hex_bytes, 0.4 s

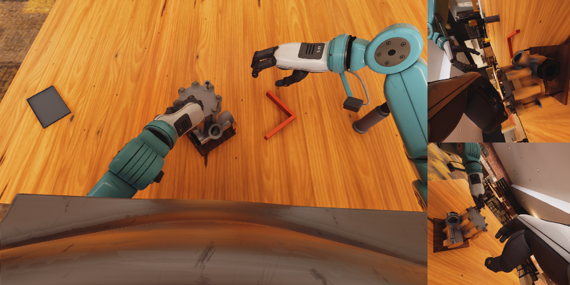R 130 380 335, -28 91 30, -91 -35 22, 48, tips 15 16 124, 21 78 125, 4 79 125. L -81 429 294, -28 51 82, -93 9 -37, 0, tips 18 -37 107, 20 -53 108, 7 -44 66. Base. Head 3 66. Camera 593, 0 92 40, 100 0 0

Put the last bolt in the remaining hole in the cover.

8008008008008008007F880080080080080080080080080082E7FE8118077B87A7FFF800800800800800800800800800800800800800800
